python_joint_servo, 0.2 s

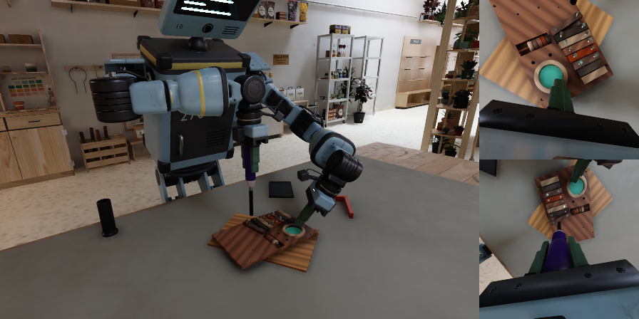R joints 108 20 -89 101 -92 91 -5, 447 -39 220, 0 1 -100, 100 -7 0, 34. L joints 79 13 -63 50 86 -89 -100, 533 73 44, -34 -41 -84, -76 64 0, 0. Torso joints 456. Base. Camera 1022 -445 472, -80 51 -31, 55 83 -3
right.servo_j([1.892, 0.350, -1.545, 1.767, -1.606, 1.584, -0.080])
right.gripper.move(0.034)
left.servo_j([1.371, 0.220, -1.093, 0.877, 1.507, -1.550, -1.750])
left.gripper.move(0.000)
torso.move(0.456)
base.move(0.000, 0.000, 0.000)

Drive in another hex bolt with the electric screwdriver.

right.servo_j([1.894, 0.349, -1.544, 1.763, -1.604, 1.586, -0.083])
right.gripper.move(0.020)
left.servo_j([1.364, 0.215, -1.100, 0.864, 1.498, -1.542, -1.756])
